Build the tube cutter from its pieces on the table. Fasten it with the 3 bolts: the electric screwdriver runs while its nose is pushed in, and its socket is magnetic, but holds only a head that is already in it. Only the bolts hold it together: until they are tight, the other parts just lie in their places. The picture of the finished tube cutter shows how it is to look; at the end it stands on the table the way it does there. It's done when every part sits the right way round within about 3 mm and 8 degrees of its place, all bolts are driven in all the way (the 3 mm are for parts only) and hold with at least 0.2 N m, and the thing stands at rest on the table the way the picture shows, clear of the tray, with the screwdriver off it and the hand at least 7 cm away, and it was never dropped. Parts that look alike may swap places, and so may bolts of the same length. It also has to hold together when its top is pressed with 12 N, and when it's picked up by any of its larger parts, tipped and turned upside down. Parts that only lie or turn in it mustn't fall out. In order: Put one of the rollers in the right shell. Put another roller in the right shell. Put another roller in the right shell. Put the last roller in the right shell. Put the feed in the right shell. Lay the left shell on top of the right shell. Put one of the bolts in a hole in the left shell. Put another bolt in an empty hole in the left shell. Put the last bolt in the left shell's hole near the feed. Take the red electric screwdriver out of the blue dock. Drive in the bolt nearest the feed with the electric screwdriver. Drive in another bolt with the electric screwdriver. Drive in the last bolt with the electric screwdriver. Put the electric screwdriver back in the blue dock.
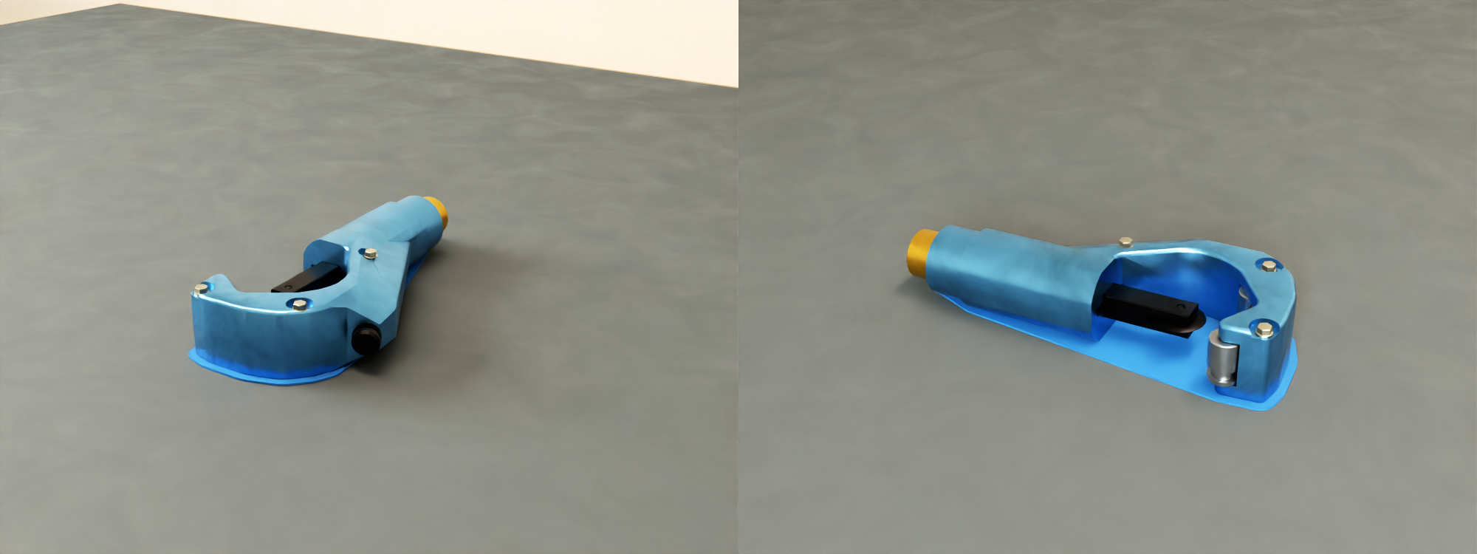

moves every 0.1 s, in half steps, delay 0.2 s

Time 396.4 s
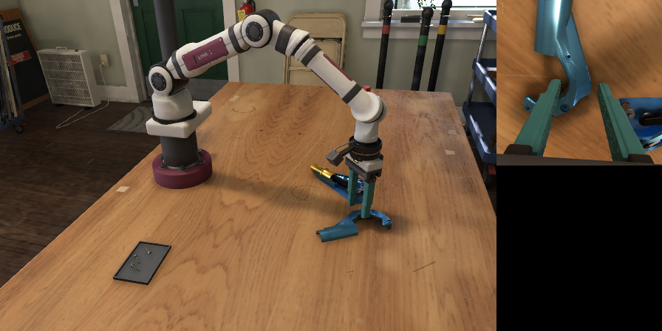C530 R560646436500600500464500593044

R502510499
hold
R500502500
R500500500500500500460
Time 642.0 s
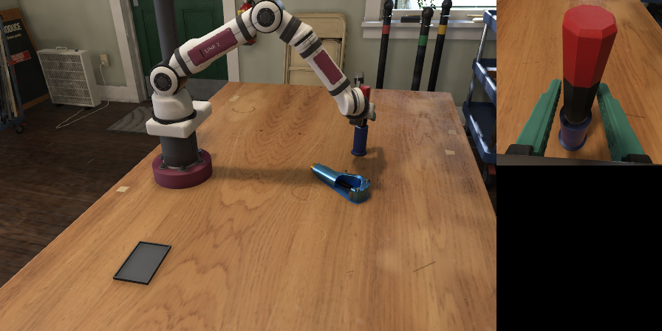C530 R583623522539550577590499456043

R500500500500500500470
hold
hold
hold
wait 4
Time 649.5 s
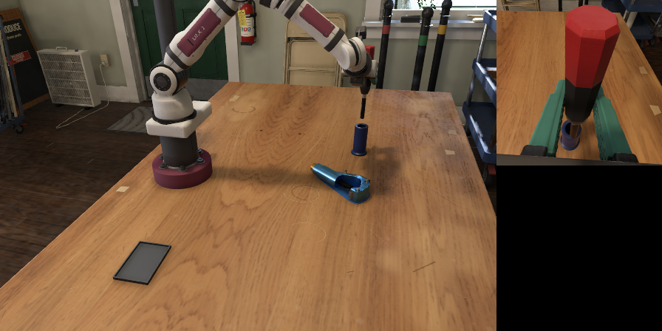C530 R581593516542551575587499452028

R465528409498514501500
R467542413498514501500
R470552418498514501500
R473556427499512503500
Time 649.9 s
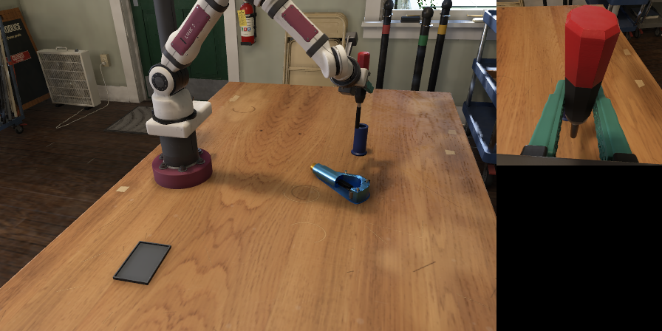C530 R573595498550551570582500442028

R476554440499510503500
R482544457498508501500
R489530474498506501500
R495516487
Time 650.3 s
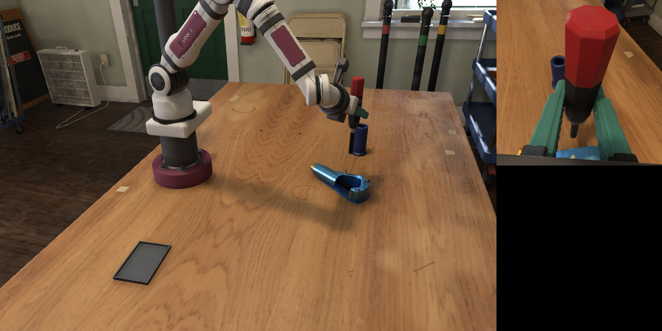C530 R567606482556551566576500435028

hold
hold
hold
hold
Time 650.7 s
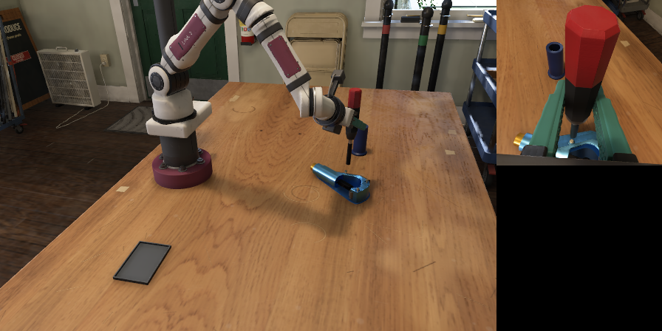C530 R566610479557551564575500433028

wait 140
R496502498
R492504495
R492506495501500497500
R494506497
R496506498
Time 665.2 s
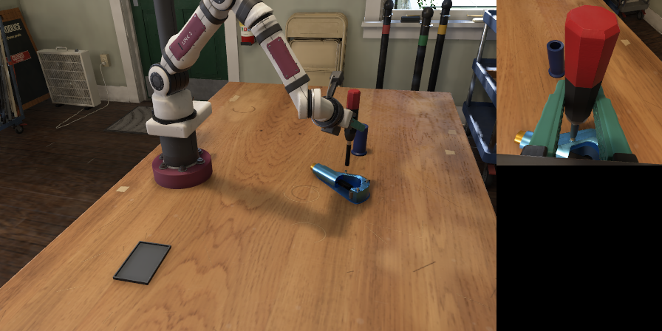C530 R565611478557551564575500433028

R500504500
R500504500
R500506500
R500506500
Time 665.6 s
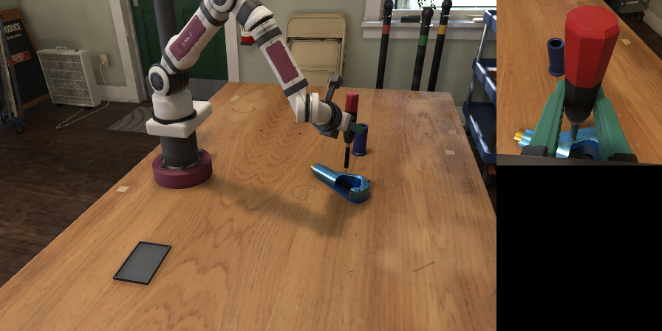C530 R564612478558550564575499433028

R500506500
R500506500
R500508500
R499506498
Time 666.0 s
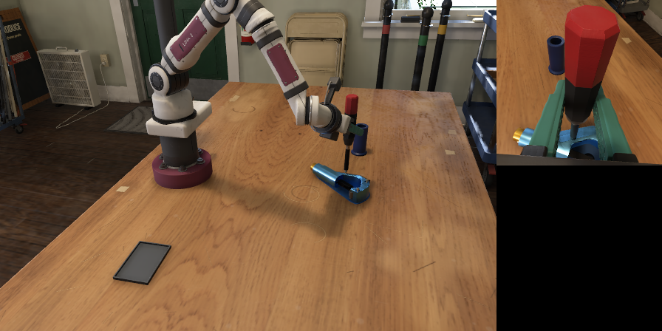C530 R564614478558550564575499433028

R499506498
R500506500
R500508500
hold
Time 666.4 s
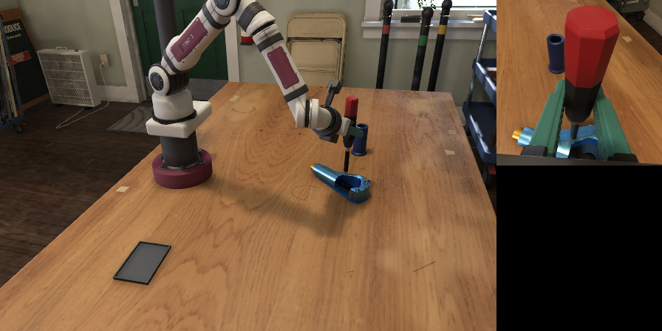C530 R564615478558550564575500433028

hold
hold
R500506500
hold
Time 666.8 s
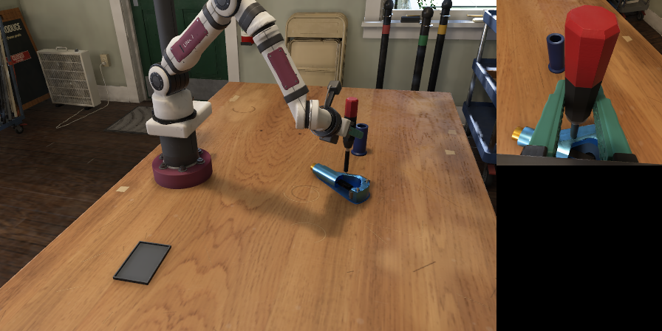C530 R564615478558550564575500433028

R500506500
hold
R500506500
hold
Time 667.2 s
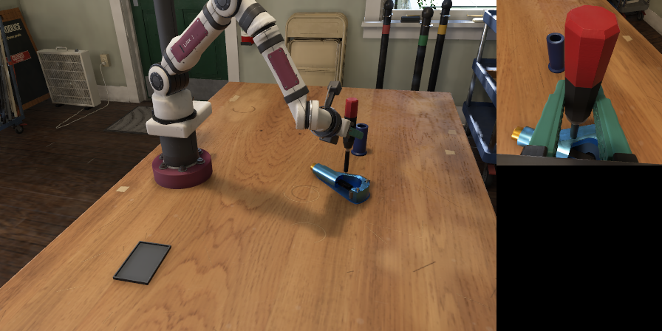C530 R564616478558550564575500433028

R500508500
hold
hold
hold
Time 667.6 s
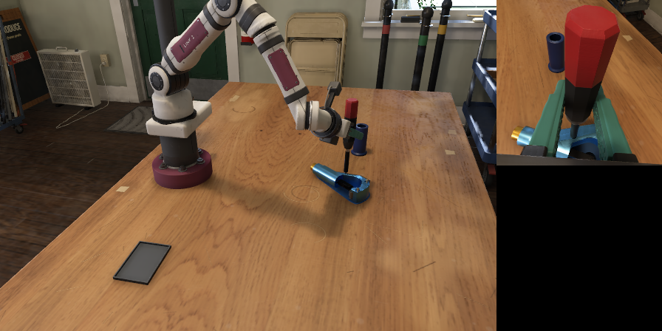C530 R564616478558550564575500433028

hold
R500506500
hold
R500508500
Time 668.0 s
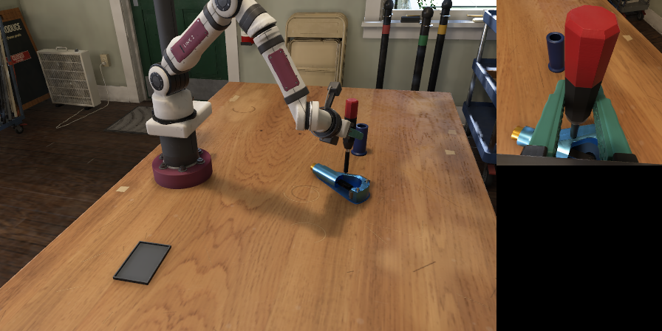C530 R564616478558550564575500433028

hold
hold
hold
hold
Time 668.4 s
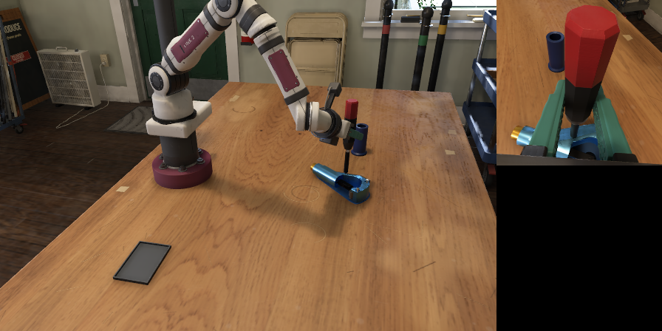C530 R564616478558550564575500433028

hold
hold
hold
hold
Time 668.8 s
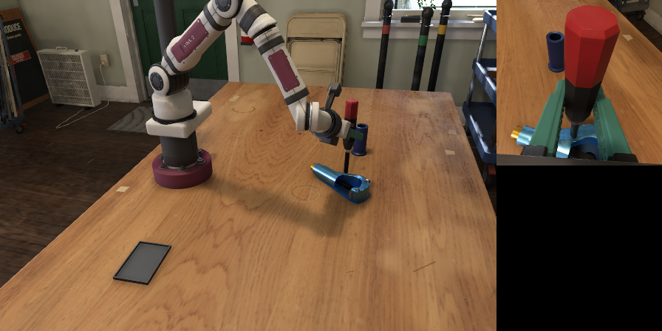C530 R564616478558550564575500433028

hold
hold
hold
hold
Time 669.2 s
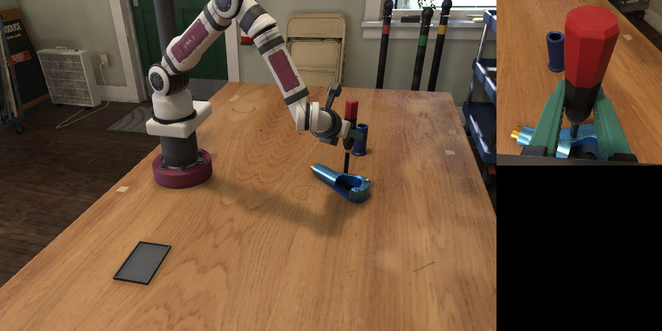C530 R564617478558550564575500433028

R500506500
hold
R498506501
hold
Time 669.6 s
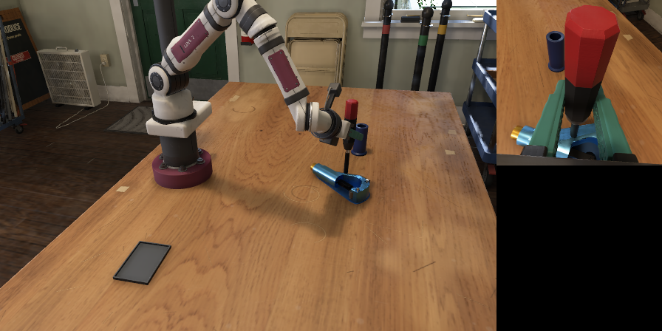C530 R564617478558550564575500433028

R500506500
R500508500
hold
hold
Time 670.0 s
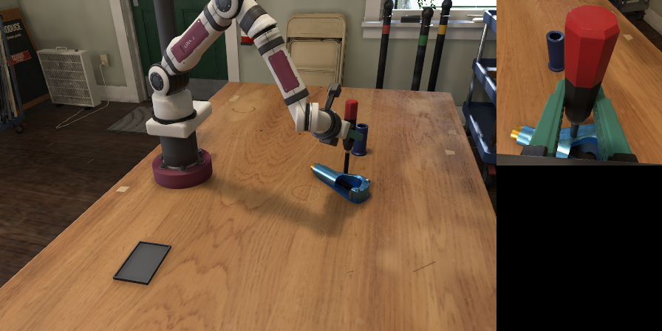C530 R564617478558550564575500433028

hold
hold
R500506500
hold
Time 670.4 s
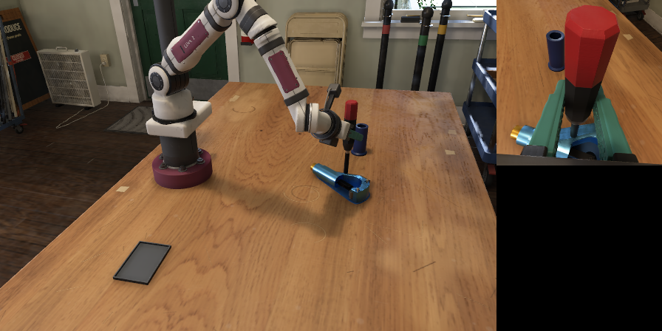C530 R564617478558550564575500433028

R500506500
hold
R500506500
hold
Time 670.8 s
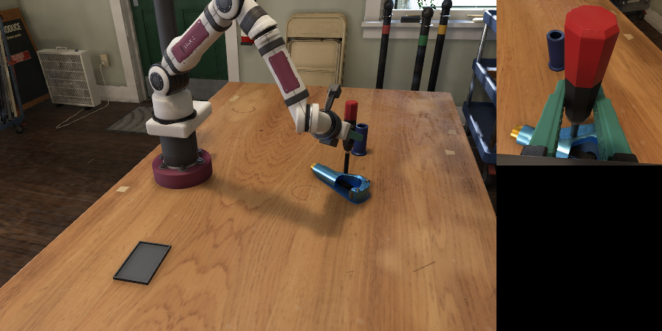C530 R564617478558550564575500433028

hold
R500508500
hold
hold
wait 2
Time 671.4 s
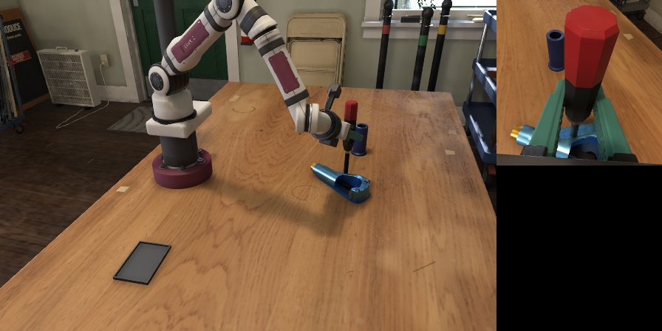C530 R564617478558550564575500433028

hold
hold
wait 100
R500506500
R500504500
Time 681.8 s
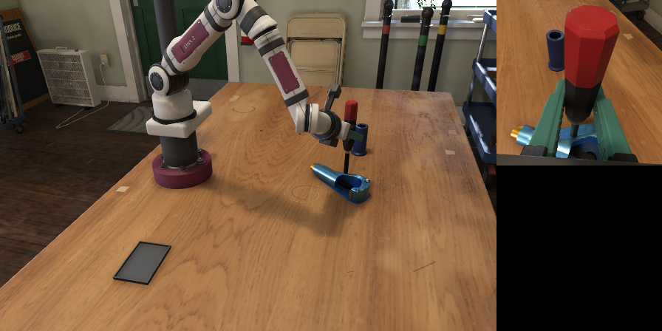C530 R564617478558550564575500433028

R500502500
R500498500
R500494500
R499488498
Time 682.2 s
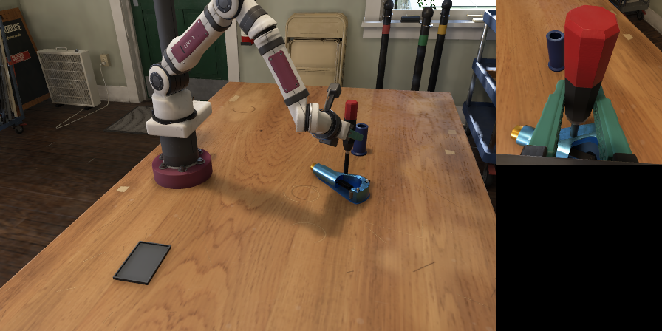C530 R564617478558550564575500433028

R501480490
R503472477
R508472463
R512478446498500501500
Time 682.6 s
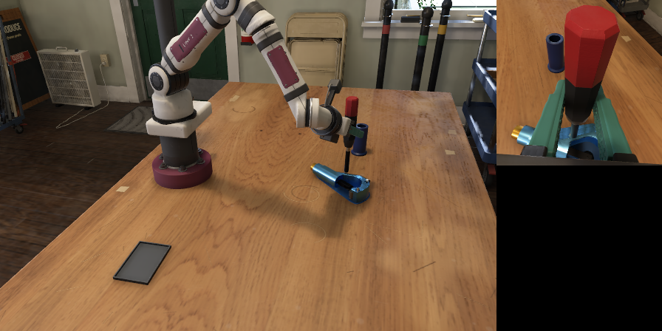C530 R564614477558551564575499433028

R512486435
R512492435
R511498444
R507502461
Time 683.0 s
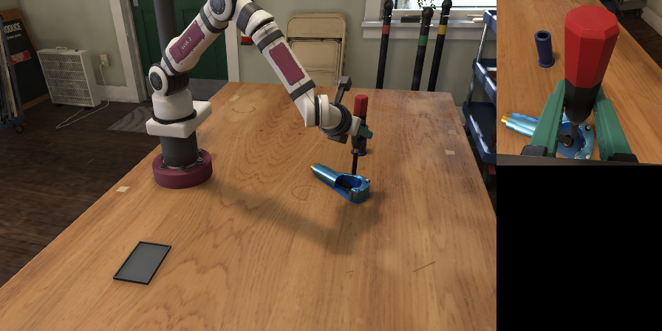C530 R567610464557552564575500434028

R505504476497502499500
hold
hold
hold
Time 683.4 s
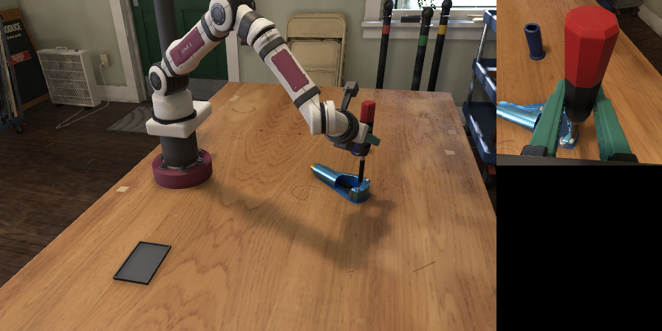C530 R568610457557552563574499433028

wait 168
R498500497
R495504496503502501500
R492506495
R492508495503502501500
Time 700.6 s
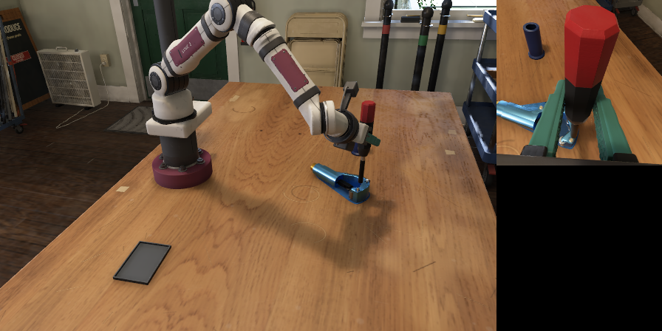C530 R568610457558552563574499433028

R495508496502502499500
R499508498
R500508500
R500508500
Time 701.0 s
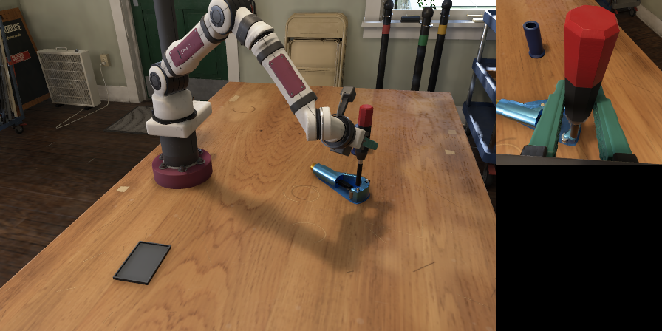C530 R567612456559551563573500432028

R500508500
R500506500
R500506500
R499508498
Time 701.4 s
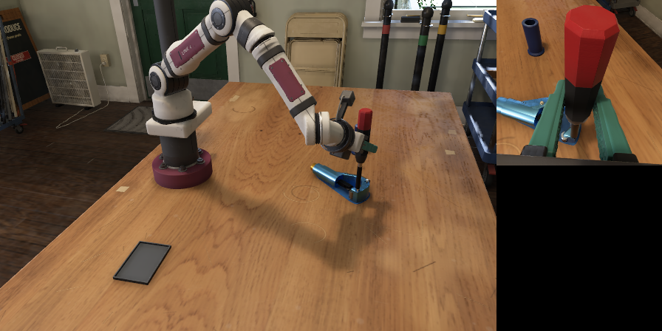C530 R567614456559551563573500432028

hold
hold
R500506500
hold
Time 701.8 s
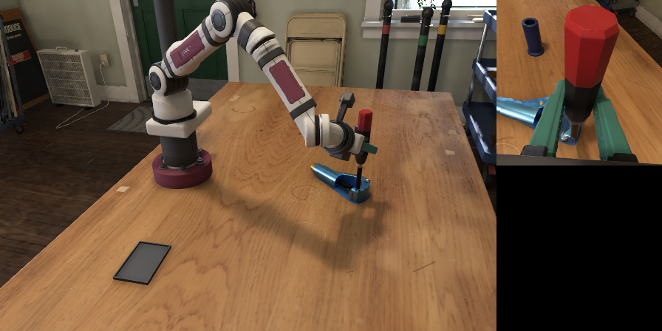C530 R567615456559550563573500432028

R498506501
hold
R500506500
R500506500
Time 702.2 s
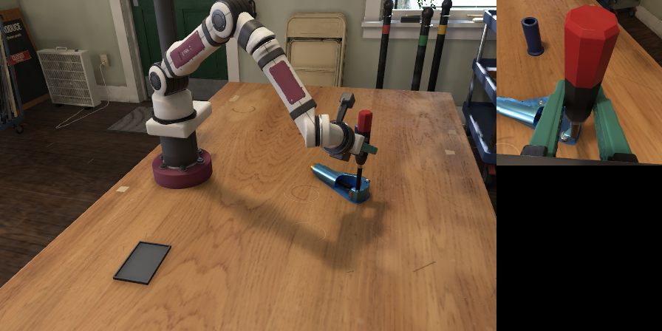C530 R567615456559550563573500432028

R498508501
R498508501500500500500
hold
R500506500
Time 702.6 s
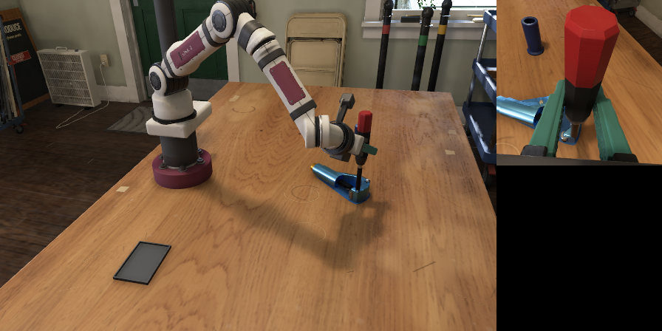C530 R567615456559550563573500432028

hold
R498508501
hold
hold
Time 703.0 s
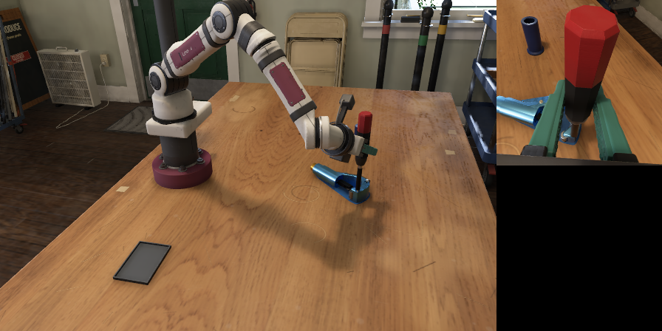C530 R567616456559550563573500432028

hold
hold
hold
R500508500
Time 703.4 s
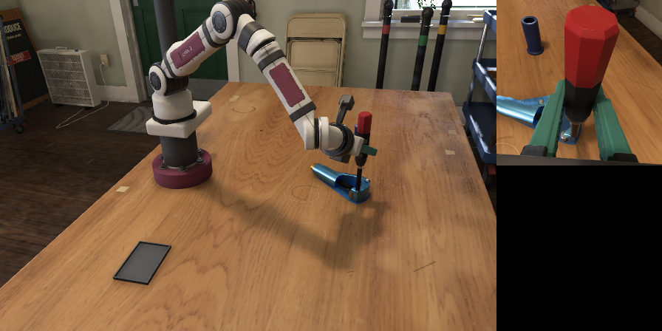C530 R567616456559550563573500432028

hold
hold
hold
hold
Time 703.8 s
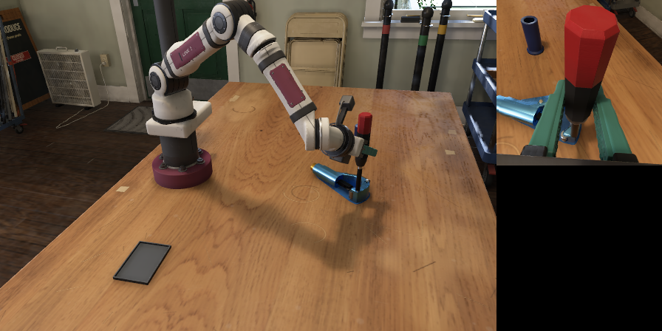C530 R567616456559550563573500432028

hold
hold
R498506501
hold
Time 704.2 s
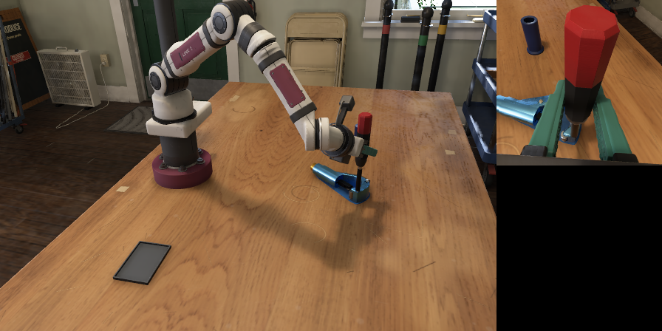C530 R567616456559550563573500432028

R498508501
hold
hold
hold
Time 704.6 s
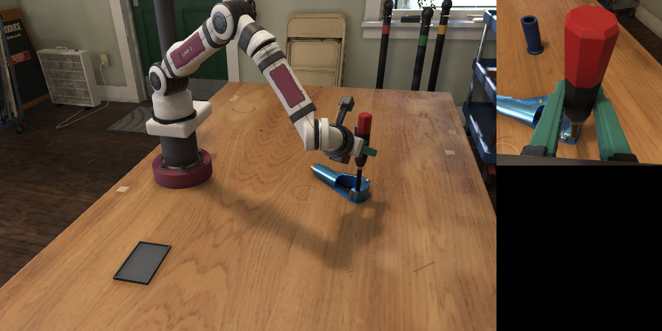C530 R567616456559550563573500432028

hold
hold
R500508500
hold
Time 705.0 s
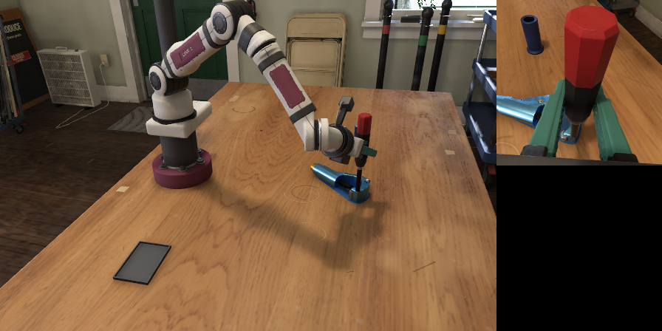C530 R567617456559550563573500432028

R498506501
hold
hold
hold
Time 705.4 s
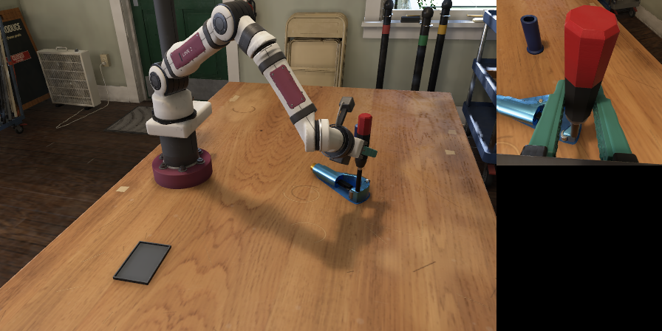C530 R567617456559550563573500432028

R500508500
hold
hold
R498508501
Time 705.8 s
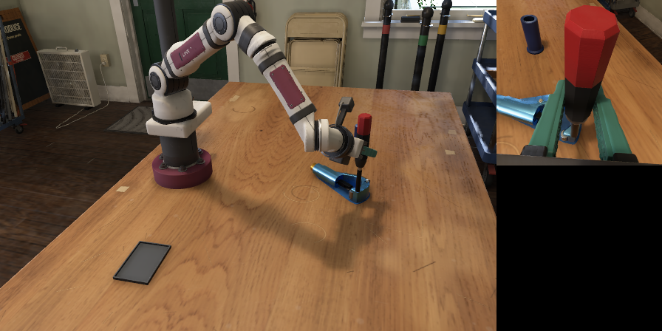C530 R567617456559550563573500432028

hold
hold
hold
hold
